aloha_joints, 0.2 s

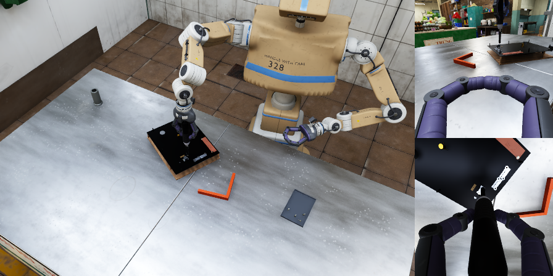R joints 120 26 -132 61 -74 35 42, 508 -362 197, 5 2 -100, 16 99 3, 22, tips 0 -19 145, 0 20 146. L joints 30 45 -93 117 32 0 122, 340 36 106, 57 -82 -3, -82 -57 0, 0, tips 0 6 130, 0 -4 130. Torso joints 447. Base. Camera 1410 -16 1270, -64 -18 -75, -27 96 0
[0.527, 0.788, -1.632, 2.039, 0.563, -0.006, 2.123, 0.00, 0.000, 0.006, 0.130, 0.000, -0.004, 0.130, 2.096, 0.445, -2.305, 1.062, -1.284, 0.615, 0.726, 0.17, 0.000, -0.019, 0.145, 0.000, 0.020, 0.146, 0.447, 0.000, 0.000, 0.000]

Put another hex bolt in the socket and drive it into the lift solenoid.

[0.527, 0.787, -1.632, 2.039, 0.563, -0.006, 2.122, 0.00, 0.000, 0.001, 0.127, 0.000, 0.003, 0.126, 2.093, 0.448, -2.301, 1.068, -1.281, 0.605, 0.733, 0.05, 0.000, 0.008, 0.132, 0.000, -0.021, 0.122, 0.447, 0.000, 0.000, 0.000]
